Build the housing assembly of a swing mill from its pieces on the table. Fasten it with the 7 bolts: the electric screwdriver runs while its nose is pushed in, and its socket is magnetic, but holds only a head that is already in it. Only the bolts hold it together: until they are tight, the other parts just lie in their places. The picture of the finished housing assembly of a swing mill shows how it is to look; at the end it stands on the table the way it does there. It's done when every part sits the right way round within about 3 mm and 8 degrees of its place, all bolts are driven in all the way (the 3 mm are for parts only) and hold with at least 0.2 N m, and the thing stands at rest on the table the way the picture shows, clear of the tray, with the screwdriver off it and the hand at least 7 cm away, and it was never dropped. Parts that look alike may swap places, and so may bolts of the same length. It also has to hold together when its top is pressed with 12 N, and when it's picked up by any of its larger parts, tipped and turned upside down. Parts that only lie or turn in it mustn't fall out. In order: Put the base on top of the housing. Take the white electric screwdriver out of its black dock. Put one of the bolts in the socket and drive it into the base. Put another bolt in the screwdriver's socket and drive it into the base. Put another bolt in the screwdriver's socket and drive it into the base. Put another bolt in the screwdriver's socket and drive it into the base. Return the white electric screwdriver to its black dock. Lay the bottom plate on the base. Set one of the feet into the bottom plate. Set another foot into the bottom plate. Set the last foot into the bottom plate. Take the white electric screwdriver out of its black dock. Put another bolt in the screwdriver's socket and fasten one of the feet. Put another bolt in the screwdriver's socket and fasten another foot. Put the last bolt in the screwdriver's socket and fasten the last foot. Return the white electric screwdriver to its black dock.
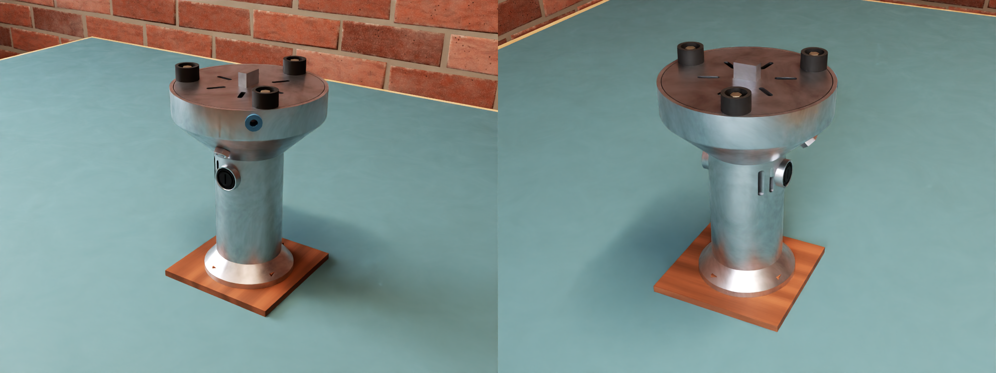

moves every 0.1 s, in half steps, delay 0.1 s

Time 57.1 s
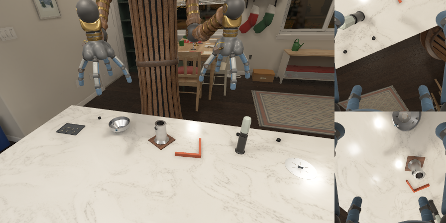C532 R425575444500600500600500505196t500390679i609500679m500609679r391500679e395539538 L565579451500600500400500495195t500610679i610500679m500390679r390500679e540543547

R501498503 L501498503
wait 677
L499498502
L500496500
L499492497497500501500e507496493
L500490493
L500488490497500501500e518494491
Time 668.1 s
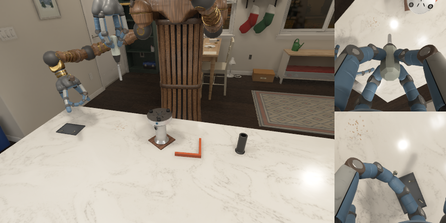C532 R370621475538589476408535482000t500492662i632500668m500508663r369500669e350575594 L440536457500600500598500481027t500523679i524500678m500476678r477501678e539496472

R541466497474482477500e515538510 Lt501476486
R542470495474484477500 Lt501476486
R545472495473484479500 Lt501476486
R545474495472484481500 Lt501476486
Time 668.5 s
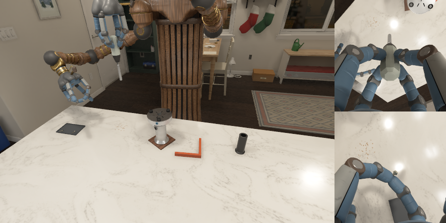C532 R379613473555576466418544463000t500492662i632500668m500508663r369500669e353583597 L440536457500600500598500481027t500523679i524500678m500476678r477501678e539496472

R545476495472486481500 Lt501476486
R546478497470488480500 Lt501476486
R544480499469488481500 Lt501476485
R543480498468488483500 Lt501476485
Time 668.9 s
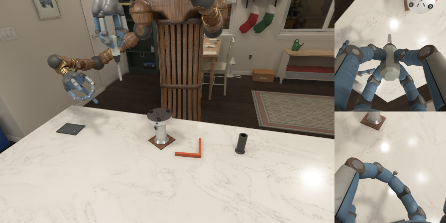C532 R388608472567561459427545448000t500492662i632500668m500508663r369500669e360596599 L440536457500600500598500481027t500523679i524501678m500476678r477501678e539496472

R544482496468490483500e538556497 Lt501476485
R545486495468490483500 Lt501476486
R546490497468492483500 Lt501476486
R546490497468492483500 Lt501476485
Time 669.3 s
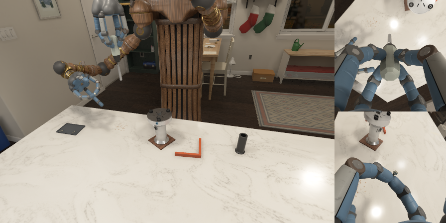C532 R398604470579539452439537430000t500492662i632500668m500508663r369500669e368609599 L440536457500600500598500481027t500523679i524500678m500476678r477501678e539496472

R544492499468494483500 Lt501476485
R544496499468494483500 Lt501476485
R543496501467496484500e565558491 Lt501476485
R543496501467498484500 Lt501476485
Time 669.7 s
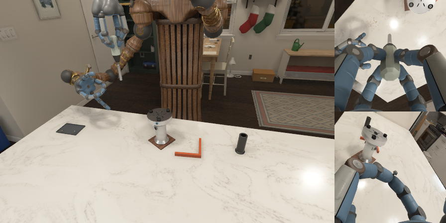C532 R408602469584516449446526420000t500492662i632500668m500508663r369500669e382624598 L440536457500600500598500481027t500523679i524500678m500476678r477501678e539496472

R544496499467498484500 Lt501476485
R547496496465498483500 Lt501476485
R548498494467500484500 Lt501476485
R553500493467502484500e579544481 Lt501476485
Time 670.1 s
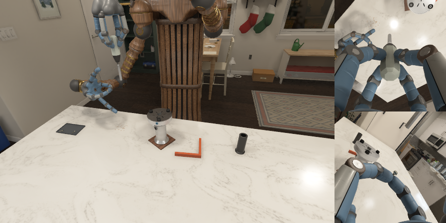C532 R417601469585492448449510415000t500492662i632500668m500508663r369500669e398636595 L440536457500600500598500481027t500523679i524500678m500476678r477501678e539496472

R561502486475502487500 Lt501476485
R568500476484500491500 Lt501476485
R567498471 Lt501476485
R561500472498500499500e516506484 Lt501476485
